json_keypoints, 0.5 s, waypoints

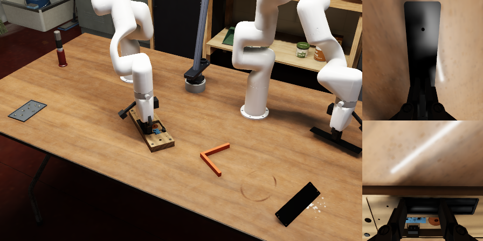R 431 -8 49, 0 0 -100, -60 -80 0, 48. L 123 694 53, 0 0 -100, 96 -27 0, 7. Camera 1548 773 1049, -71 -39 -58, -48 88 0
{"right": {"points": [431.7, -8.2, 168.9, 451.8, 19.2, 48.9, 410.9, -35.2, 49.0]}, "left": {"points": [123.7, 693.2, 173.4, 136.4, 689.8, 53.4, 110.6, 697.2, 53.5]}}

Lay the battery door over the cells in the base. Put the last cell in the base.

{"right": {"points": [431.6, -8.0, 168.9, 456.2, 25.3, 48.9, 406.3, -41.2, 49.0]}, "left": {"points": [135.8, 665.7, 237.9, 145.5, 662.6, 117.9, 126.3, 668.4, 117.8]}}
